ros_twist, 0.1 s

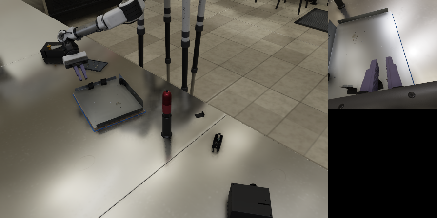R 821 4 104, 34 72 -61, 90 -43 0, 15. Base. Camera 1552 956 856, -64 -42 -64, -55 84 0

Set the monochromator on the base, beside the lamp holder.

twist: {linear: {x: 0.000, y: 0.000, z: 0.000}, angular: {x: 0.00, y: 0.00, z: 0.00}}
gripper: {position: 0.015}
cmd_vel: {linear: {x: 0.021, y: -0.155}, angular: {z: 0.00}}
